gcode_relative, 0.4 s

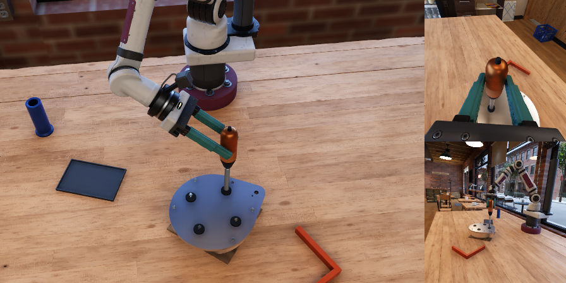R 396 -3 226, 37 78 -50, 90 -43 1, 35. Camera 985 -111 954, -64 8 -77, 12 99 0

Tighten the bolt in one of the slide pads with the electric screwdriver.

G91 G1 X0.0 Y0.0 Z-0.3 A0.0 B0.0 C0.0 S25.5
